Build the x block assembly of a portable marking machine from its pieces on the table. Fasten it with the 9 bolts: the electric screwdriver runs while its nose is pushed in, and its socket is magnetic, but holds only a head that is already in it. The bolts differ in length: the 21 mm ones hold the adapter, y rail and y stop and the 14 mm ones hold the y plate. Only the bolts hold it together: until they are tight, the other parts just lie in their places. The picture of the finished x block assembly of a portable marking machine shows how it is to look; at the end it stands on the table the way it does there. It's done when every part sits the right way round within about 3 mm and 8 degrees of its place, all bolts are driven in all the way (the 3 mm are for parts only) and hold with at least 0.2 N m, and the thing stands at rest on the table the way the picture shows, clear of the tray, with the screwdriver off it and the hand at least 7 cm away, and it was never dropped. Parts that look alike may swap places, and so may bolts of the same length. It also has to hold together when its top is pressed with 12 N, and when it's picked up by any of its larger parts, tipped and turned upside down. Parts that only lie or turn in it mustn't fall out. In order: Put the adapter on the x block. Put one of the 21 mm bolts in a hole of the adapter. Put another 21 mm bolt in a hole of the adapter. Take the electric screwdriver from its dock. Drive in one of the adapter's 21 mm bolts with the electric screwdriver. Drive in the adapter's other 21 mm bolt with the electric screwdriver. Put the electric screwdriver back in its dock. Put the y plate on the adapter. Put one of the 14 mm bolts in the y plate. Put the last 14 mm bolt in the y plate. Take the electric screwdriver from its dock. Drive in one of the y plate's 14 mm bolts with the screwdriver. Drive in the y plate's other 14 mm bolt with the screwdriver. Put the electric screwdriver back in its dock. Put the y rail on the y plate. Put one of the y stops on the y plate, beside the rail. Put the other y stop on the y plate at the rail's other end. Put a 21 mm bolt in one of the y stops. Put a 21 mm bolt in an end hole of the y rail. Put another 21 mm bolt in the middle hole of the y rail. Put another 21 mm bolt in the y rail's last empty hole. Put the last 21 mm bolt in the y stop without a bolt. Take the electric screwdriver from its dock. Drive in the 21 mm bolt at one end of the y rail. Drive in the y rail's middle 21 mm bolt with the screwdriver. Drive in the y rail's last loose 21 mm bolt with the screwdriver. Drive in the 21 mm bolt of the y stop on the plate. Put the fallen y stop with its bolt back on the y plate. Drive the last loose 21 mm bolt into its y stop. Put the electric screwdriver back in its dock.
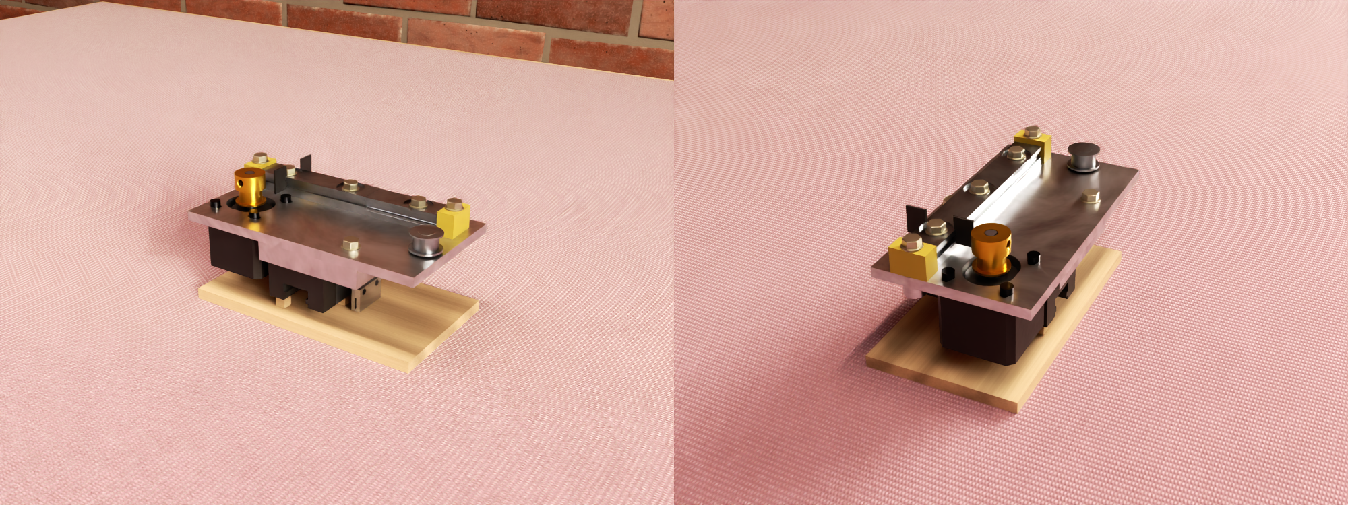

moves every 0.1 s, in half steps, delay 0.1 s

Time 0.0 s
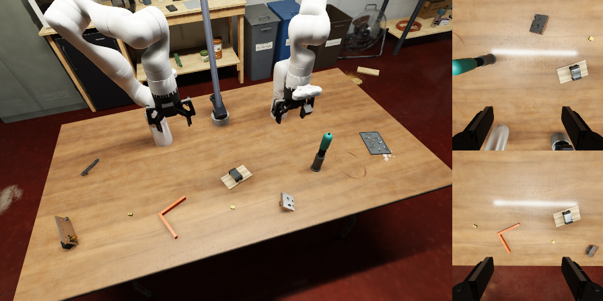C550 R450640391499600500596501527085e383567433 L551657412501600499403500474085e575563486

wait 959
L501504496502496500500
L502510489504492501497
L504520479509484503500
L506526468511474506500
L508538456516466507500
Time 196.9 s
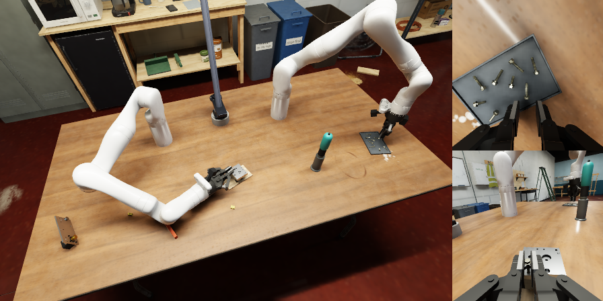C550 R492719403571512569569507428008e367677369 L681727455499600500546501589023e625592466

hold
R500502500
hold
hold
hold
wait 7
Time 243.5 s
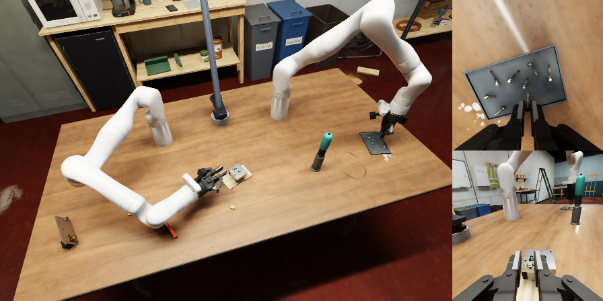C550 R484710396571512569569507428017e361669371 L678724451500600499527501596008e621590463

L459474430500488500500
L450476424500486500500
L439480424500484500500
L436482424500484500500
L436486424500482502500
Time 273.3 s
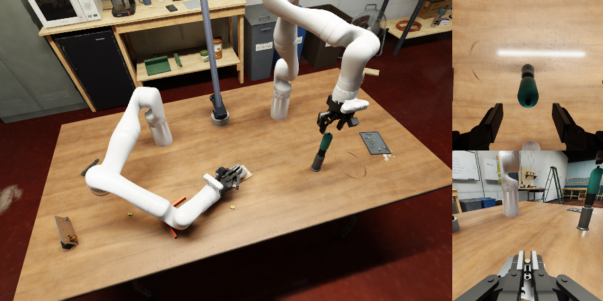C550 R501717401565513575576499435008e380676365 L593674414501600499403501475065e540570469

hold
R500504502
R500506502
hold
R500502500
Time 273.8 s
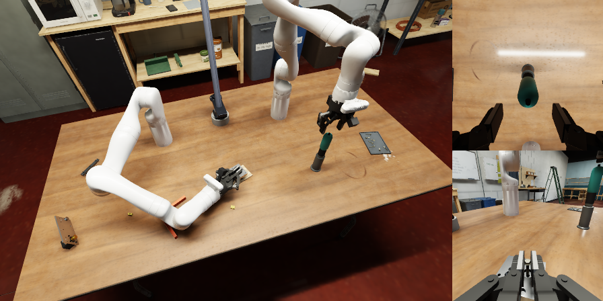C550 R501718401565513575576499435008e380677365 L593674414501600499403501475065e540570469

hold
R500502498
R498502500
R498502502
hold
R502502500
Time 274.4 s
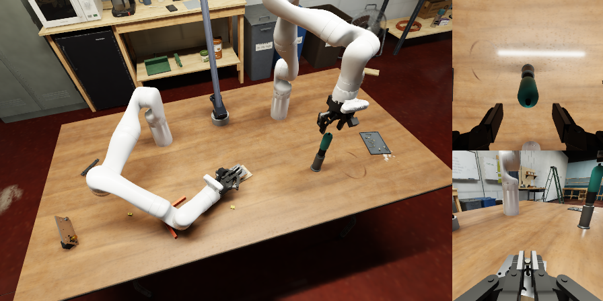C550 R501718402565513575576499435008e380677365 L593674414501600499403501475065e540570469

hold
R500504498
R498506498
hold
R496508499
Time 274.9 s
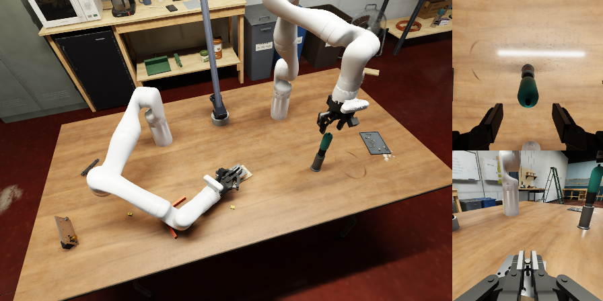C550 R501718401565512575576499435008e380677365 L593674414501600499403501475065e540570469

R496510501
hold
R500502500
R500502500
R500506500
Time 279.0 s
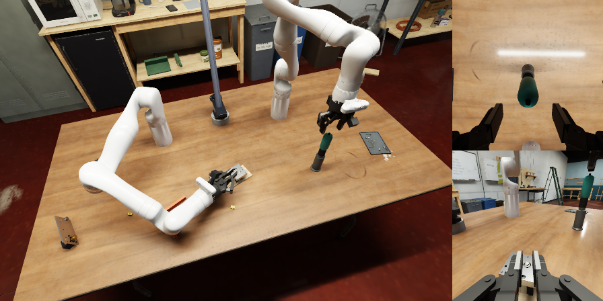C550 R495711394565513575575499434013e376672366 L593674414501600499403501475065e540570469

hold
hold
hold
hold
hold
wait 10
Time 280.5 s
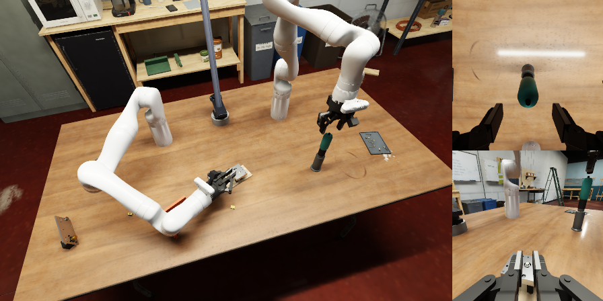C550 R494710393565513575576499435013e376671366 L593674414501600499403501475065e540570469

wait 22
L500502500
L500508498
L498516500
L496524503498498500500
L496532503498498500487
L496538501
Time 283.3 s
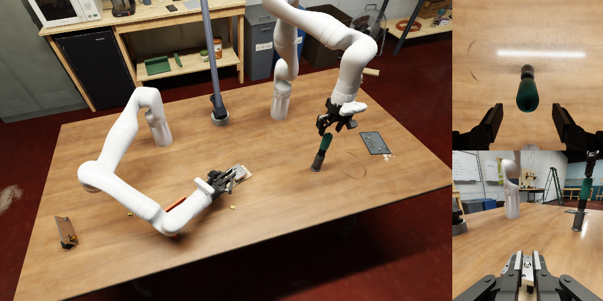C550 R494710393565513575576499435013e376671366 L592678414501600499403500474065e540571468

L498544500
L500544500
L502542500
L502536500
L502528498
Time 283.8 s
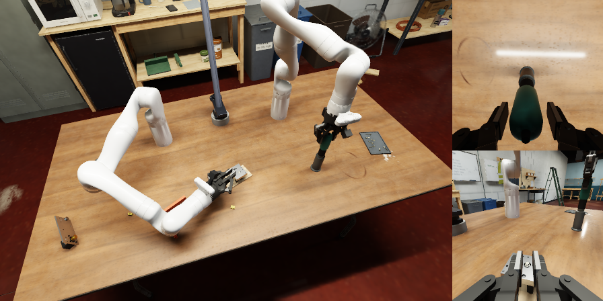C550 R494710393565513575576499435013e376671366 L592689414501600499403500474052e539573462

L502520500498500498500
L500514498
hold
L500502500
hold
L500502500500500500460
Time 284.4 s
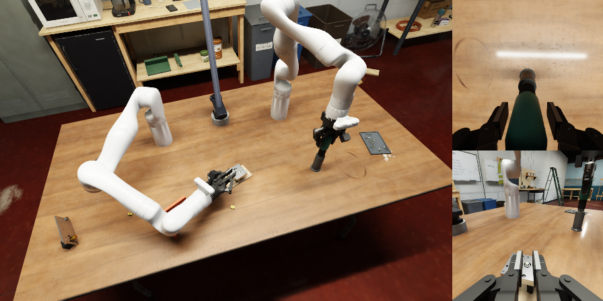C550 R494710393565513575576499435013e376671366 L592693414501600498403501474052e539575460

L500502500500500500460
L500502500500500500460
L498502500500500502464
hold
hold
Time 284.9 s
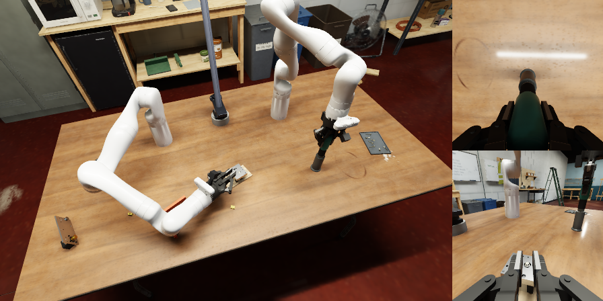C550 R494710393565513575576499435013e376671366 L592693414501600498403501474036e539575460

hold
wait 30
R502502502500502500500
R505502503498504502495
R507506505496506503500
R509510504496506503500
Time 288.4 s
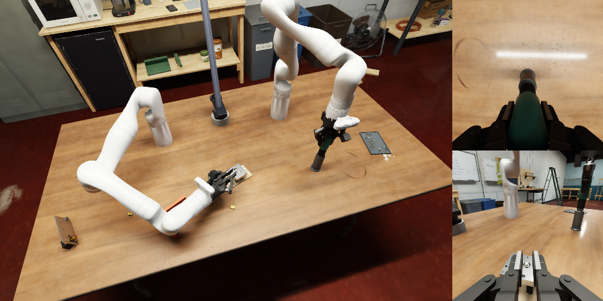C550 R494711393566514574575499434013e375671366 L592693414501600498403501474036e539575460

R511518504497508505500
R511522504497510505500
R509526503496508503500
R506528501
R502524502498502502500
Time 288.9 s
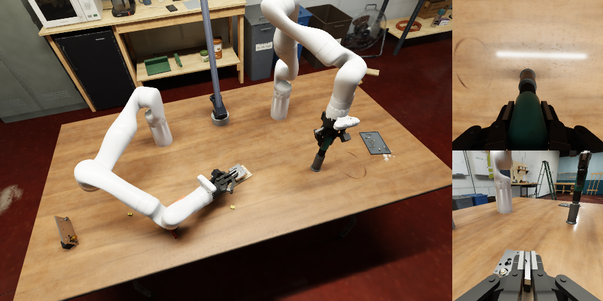C550 R497715395570518569570499429007e373670367 L592693414501600498403501474036e539575460

R500518500
R500510498
R500508498
R500504500
hold
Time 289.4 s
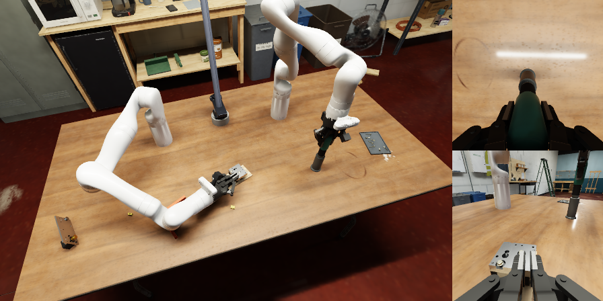C550 R497720395571519568569499428007e373673367 L592693414501600498403501474036e539575460

hold
R500500500
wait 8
R498502498
R498506498
R500508498
R500508500
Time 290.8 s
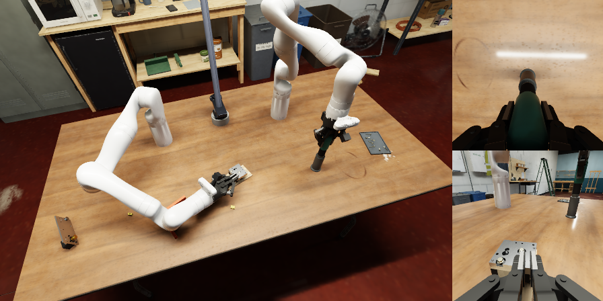C550 R497721394571519568569499428007e373673367 L592693414501600498403501474036e539575460

R500506502
R500508502
R500510502500500500500
hold
hold
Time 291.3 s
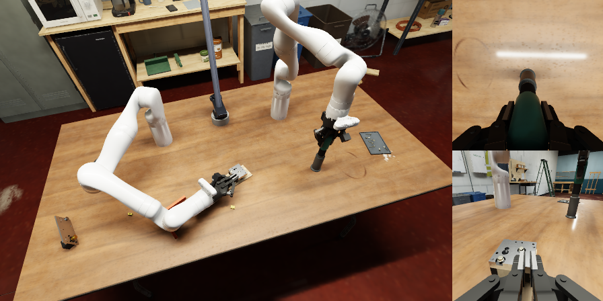C550 R497721394571518568569499428007e373674367 L592693414501600498403501474036e539575460

hold
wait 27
L498498500
L500494500
L500484500
L500472502
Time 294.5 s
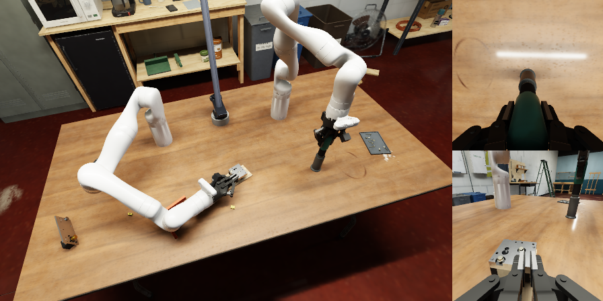C550 R497721394571518568569499428007e373674367 L592693414501600498403501474036e539575460

L500464500
L502458498
L504450497
L504446497
L500446498
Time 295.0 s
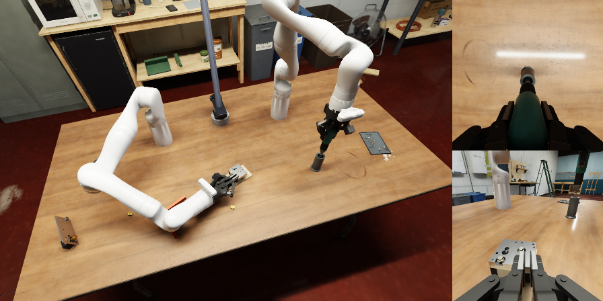C550 R497721394571518568569499428007e373674367 L593682414501600498403500474036e540572465

L500444498
L496442499500502500500
L487442498500506500500
L475448496502510500500
L456454494500514500500
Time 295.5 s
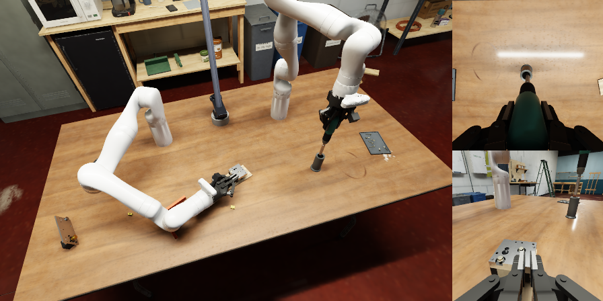C550 R497721394571518568569499428007e373674367 L591667413501600498403500477036e541568472

L438462493500520500500
L425468491500526500500
L415476489502530500500e481496528
L404482489502532500500
L403486489500532500500
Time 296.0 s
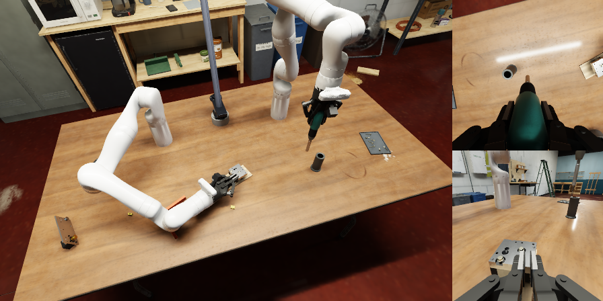C550 R497721394571518568569499428007e373674367 L572659411501600498400501498036e538566481

L403492491500532500500
L405496491500532500500
L405500491500532500500
L405504491500532502500
L404506489500532502500
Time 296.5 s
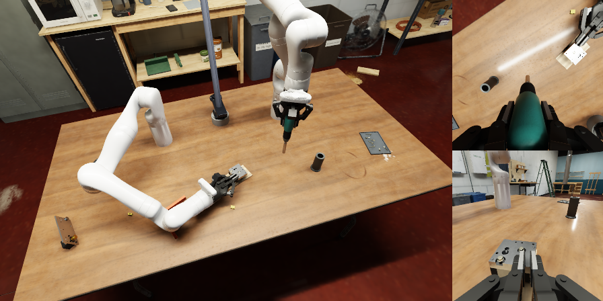C550 R497721394571518568569499428007e373674367 L546658408501600498404501528036e533566486

L403510491502532500500
L405512491500532500500
L407520492500530500500
L413526491500528500500e460520491
L417530491500528500500
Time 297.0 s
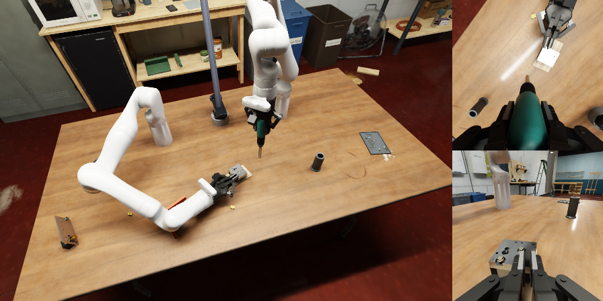C550 R497721394571518568570499428007e373674367 L521662405501600499416501554036e525570484

L424530485500526502500
L434532485500522502500
L448536491500516500500
L465536496498510500500
L479534498498506500500
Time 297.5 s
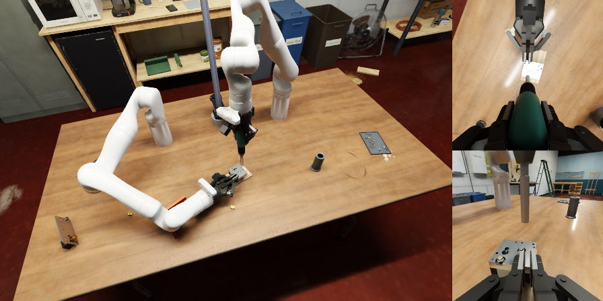C550 R497721394571518568570499428007e373674367 L504671402501600499428501569036e515576479

L492528499
L498520500
L502514500
L502508500
hold
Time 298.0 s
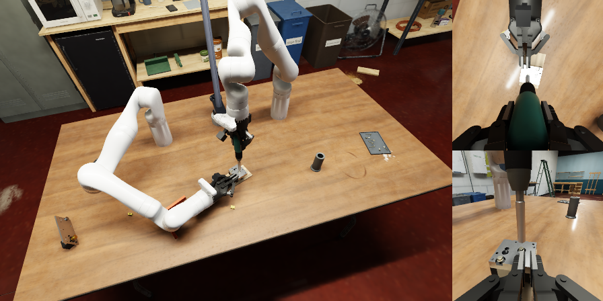C550 R497721394571518568570499428007e373674367 L502678402500600499429501571036e512578478

L500500500
hold
hold
hold
hold
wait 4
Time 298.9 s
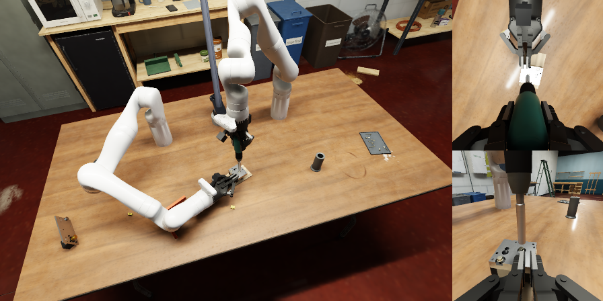C550 R497721394571518568569499428007e373674367 L502678402500600499429501571036e512578478

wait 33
L500502500
L500506500
L498510500
L498508498
L498508498
L500506500
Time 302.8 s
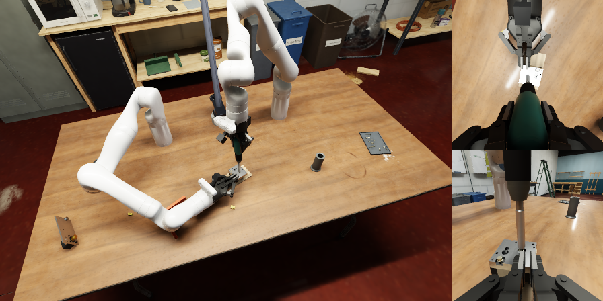C550 R497721394571518568569499428007e373674367 L502681402501600499429501571036e511578478

hold
L500502500
hold
hold
hold
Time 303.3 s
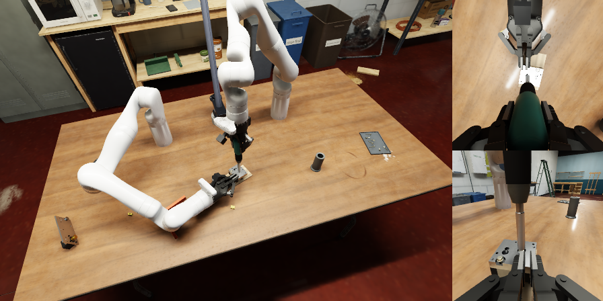C550 R497721394571518568569499428007e373674367 L502681402501600499429501571036e511579477

hold
hold
hold
L500504500
L500506500
L500508500
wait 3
L500504500
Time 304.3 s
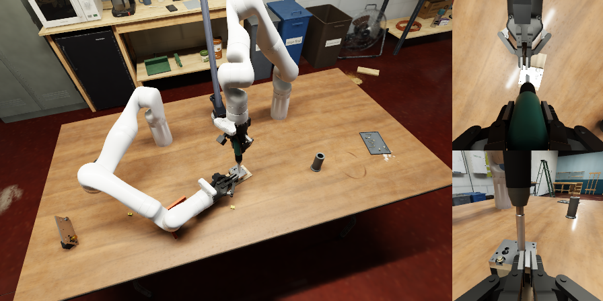C550 R497721394571518568569499428007e373674367 L502682402501600499429501571036e511579477

hold
L500506500
L500506500
L500508500
hold
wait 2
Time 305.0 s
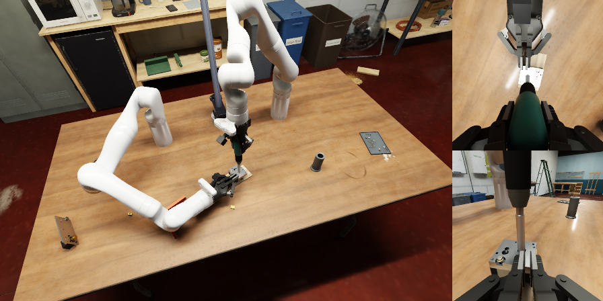C550 R497721394571518568569499428007e373674367 L502683402501600499429501571036e511579477

hold
Le517492493
hold
hold
L500506500
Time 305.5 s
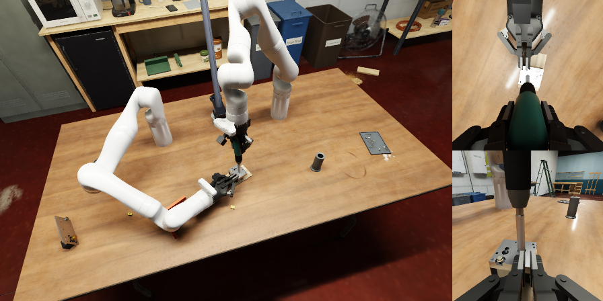C550 R497721394571518568569499428007e373674367 L502683402501600499429501571036e513578476

hold
L500508500
hold
hold
hold
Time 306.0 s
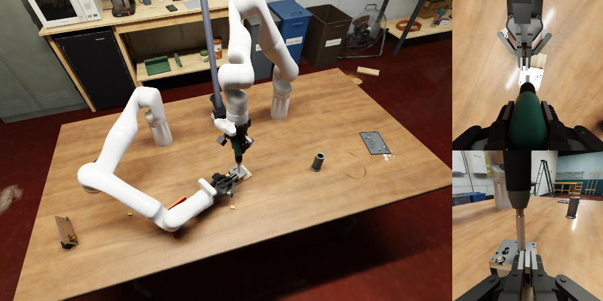C550 R497721394571518568569499428007e373674367 L502683402501600499429501571036e513578476

hold
hold
L500506500
hold
hold
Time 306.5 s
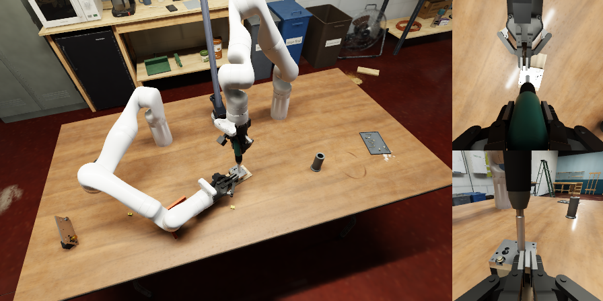C550 R497721394571518568569499428007e373674367 L502683402500600499429501571036e513578476

L500506500e511496494
hold
hold
L500506500
L500508500
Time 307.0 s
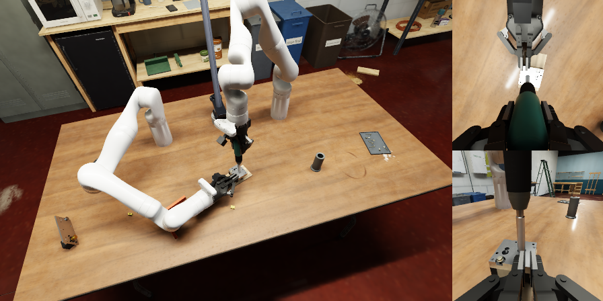C550 R497721394571518568569499428007e373674367 L502683402500600499429501571036e515577476

hold
hold
hold
L498508500
hold
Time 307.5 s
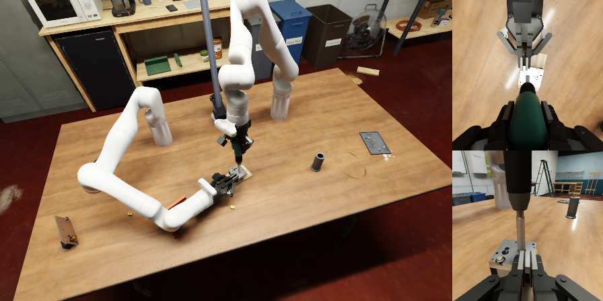C550 R497721394571518568569499428007e373674367 L502683402500600499429501571036e515577476

hold
L500508502
hold
hold
hold
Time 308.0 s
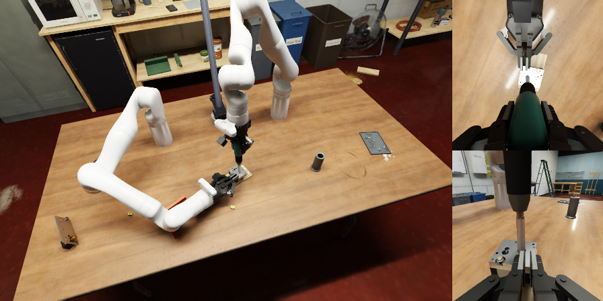C550 R497721394571518568569499428007e373674367 L502684402500600499429501571036e515577476

hold
hold
hold
L500508500
hold
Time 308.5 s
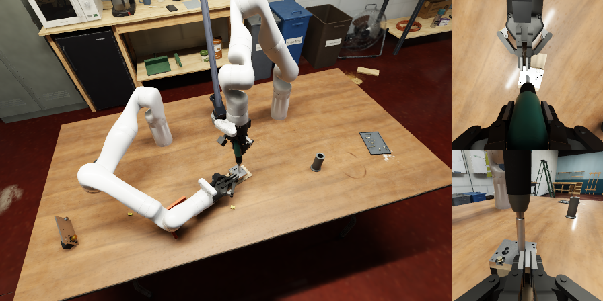C550 R497721394571518568569499428007e373674367 L502684402500600499429501571036e515577476

L500510500
hold
hold
hold
hold
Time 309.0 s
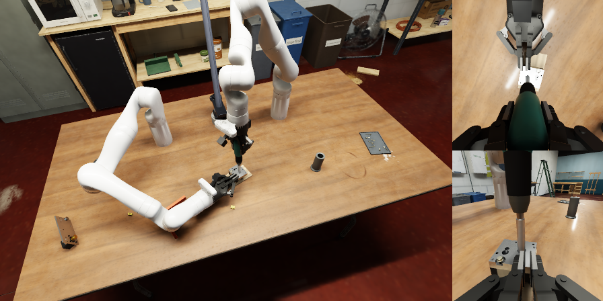C550 R497721394571518568569499428007e373674367 L502684402500600499429501571036e515577476

L498508500
hold
L498508500
hold
hold
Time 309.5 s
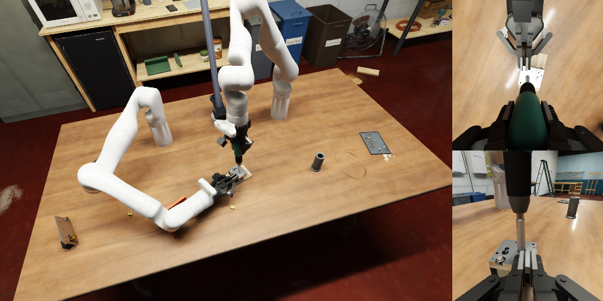C550 R497721394571518568569499428007e373674367 L502684402501600499429501571036e514577475

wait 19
Le542484482
hold
hold
L502506500
hold
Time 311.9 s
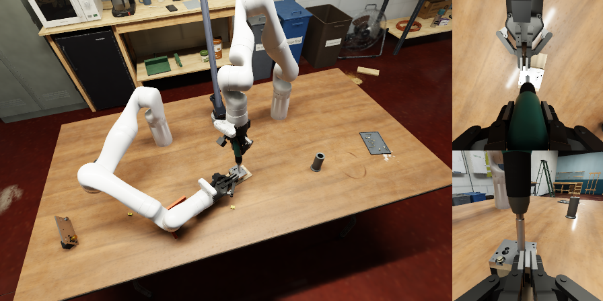C550 R497721394571518568569499428007e373674367 L502684402501600499429501571036e520575474

L498502500
L498496500
L498486500
L498478502
L491466504
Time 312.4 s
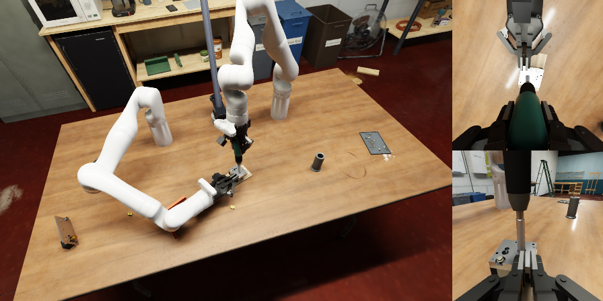C550 R497721394571518568569499428007e373674367 L502684402501600499429501571036e520575474

L483464505
L475474507
L475484507500500502500
L473492507
L477498506498500502500
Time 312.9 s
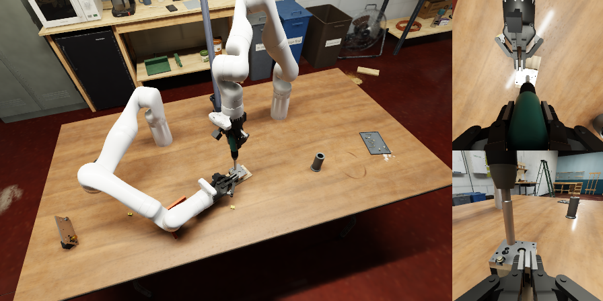C550 R497721394571518568569499428007e373674367 L497677404500600499429501571036e520574476

L482500503
L492500499
hold
L498500500
hold
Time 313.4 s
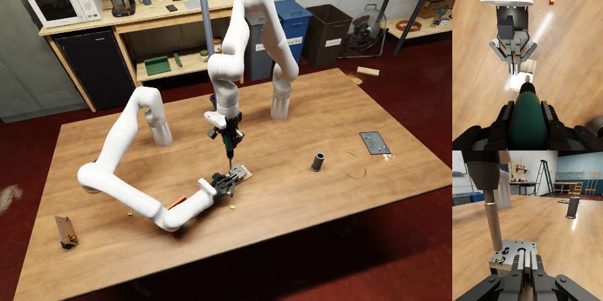C550 R497721394571518568569499428007e373674367 L493677404499600498429501571036e519574477

hold
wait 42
L500500500
L500502500
L500508500
L500510500
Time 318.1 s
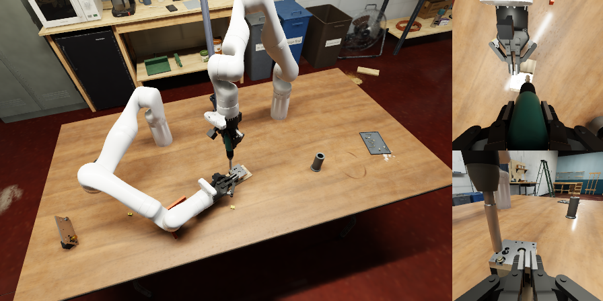C550 R497721394571518568569499428007e373674367 L493678404499600498429501571036e519575477

L500512500
L502510500
L502510500
L500506498
L498504500
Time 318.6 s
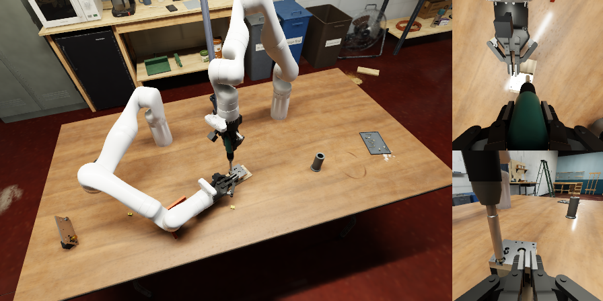C550 R497721394571518568569499428007e373674367 L493681404499600498429501571036e518575476

hold
L500502502
hold
hold
L500502500
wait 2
L500504500
L500506500
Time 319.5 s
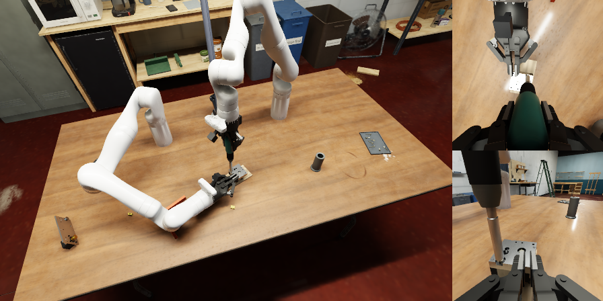C550 R497721394571518568569499428007e373674367 L493681404499600498429501571036e518575476

L500508500
hold
hold
hold
L500506500
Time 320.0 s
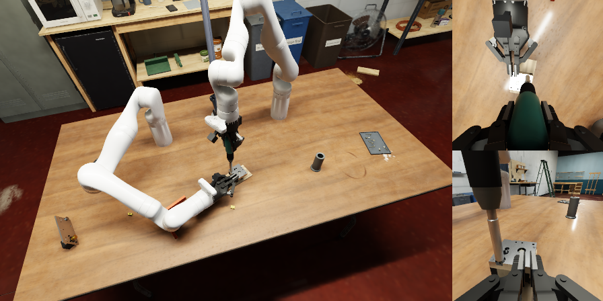C550 R497721394571518568569499428007e373674367 L493682404499600498429501571036e518575476

L500504500
hold
L500506500
hold
L500506500
hold
